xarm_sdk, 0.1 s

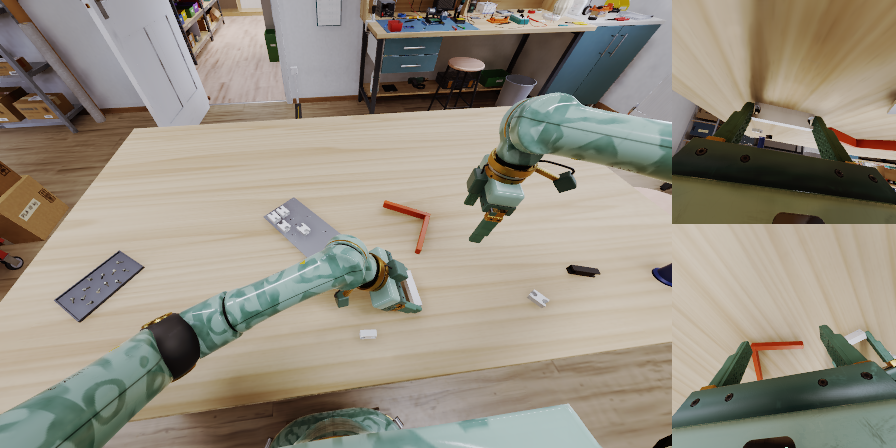R 474 -340 130, 0 0 -100, -94 34 0, 95. L 381 -193 19, 0 -71 -71, 100 1 0, 81. Base. Camera 179 -9 520, 62 -8 -78, -12 -99 0
right.set_servo_cartesian([473.6, -340.0, 130.5, -179.7, -0.1, -110.2])
right.set_gripper_position(731)
left.set_servo_cartesian([380.7, -193.4, 19.1, -179.7, 45.0, 90.7])
left.set_gripper_position(622)
base.move(0.0, 0.0, 0.0)

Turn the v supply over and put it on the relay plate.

right.set_servo_cartesian([473.1, -340.1, 130.9, -179.7, -0.1, -110.2])
left.set_servo_cartesian([381.6, -193.8, 35.4, -179.7, 45.0, 90.8])
left.set_gripper_position(544)
base.move(0.1, 0.2, 0.0)
